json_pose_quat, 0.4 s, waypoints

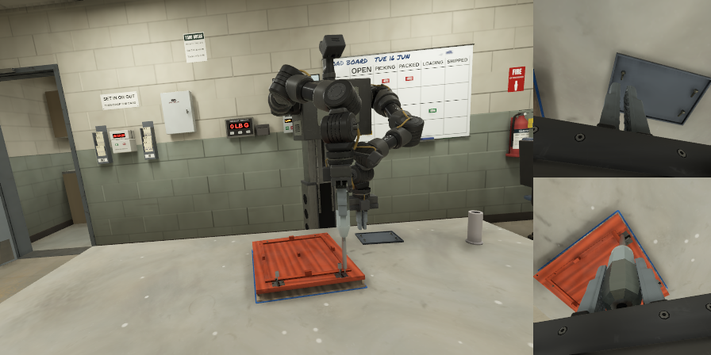R 671 -281 222, 0 0 -100, 89 -46 0, 34. L 415 -68 50, 0 0 -100, 22 98 0, 7. Base. Camera 1255 -586 428, -97 18 -16, 20 98 -9
{"right": {"position": [0.671, -0.281, 0.222], "rotation": [0.001, -0.854, -0.519, -0.002], "gripper": 0.034}, "left": {"position": [0.415, -0.068, 0.050], "rotation": [0.001, 0.108, 0.994, 0.001], "gripper": 0.007}, "base": [0.000, 0.000, 0.000]}

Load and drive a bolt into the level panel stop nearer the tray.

{"right": {"position": [0.671, -0.281, 0.218], "rotation": [0.000, -0.854, -0.520, -0.003], "gripper": 0.024}, "left": {"gripper": 0.009}}
